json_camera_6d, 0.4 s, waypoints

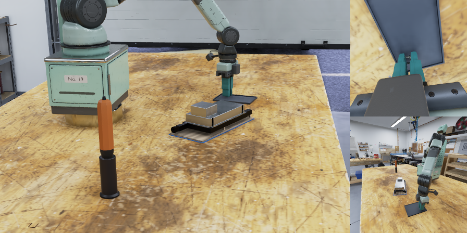R 202 -93 2125, 2 96 28, -53 25 -81, 11. Camera 570, -2 -95 -30
{"arm": {"position": [0.202, -0.093, 2.125], "rotation": [0.848, 0.135, -0.513, -0.530, 0.248, -0.811], "gripper": 0.011}}

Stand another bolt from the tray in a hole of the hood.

{"arm": {"position": [0.192, -0.089, 2.103], "rotation": [0.855, 0.136, -0.500, -0.518, 0.261, -0.815], "gripper": 0.009}}
